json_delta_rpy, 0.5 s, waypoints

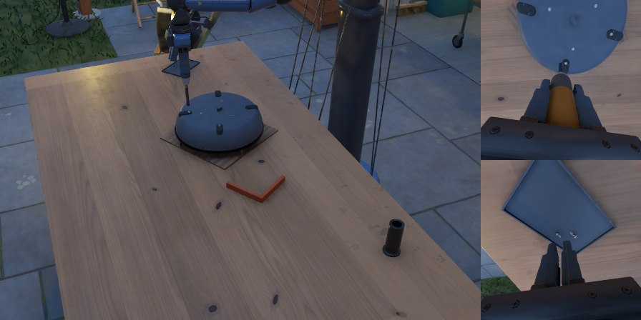R 445 -494 808, 26 -4 -97, 15 99 -1, 9. L 628 10 1029, -1 1 -100, 41 91 0, 34. Base. Camera 1331 1519 1855, -42 -69 -59, -85 52 -1

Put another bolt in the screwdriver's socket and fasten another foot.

{"right": {"position": {"x": 0.0, "y": 0.0, "z": 0.2}, "rotation": {"roll": 0.1, "pitch": -0.2, "yaw": 1.7}}, "left": {"position": {"x": -0.2, "y": 0.2, "z": 1.2}, "grip": 0.23}}
